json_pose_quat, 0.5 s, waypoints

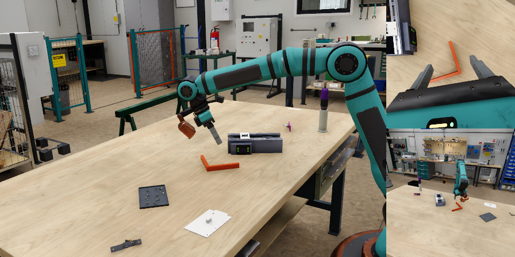R 740 73 885, -41 -14 -90, -51 85 10, 89. Base. Camera 182 1325 1361, 45 -84 -30, -89 -45 -5
{"arm": {"position": [0.740, 0.073, 0.885], "rotation": [0.224, 0.270, -0.936, 0.013], "gripper": 0.089}, "base": [0.000, 0.000, 0.000]}

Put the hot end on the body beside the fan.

{"arm": {"position": [0.749, 0.237, 0.869], "rotation": [0.159, 0.521, -0.834, -0.091], "gripper": 0.073}}
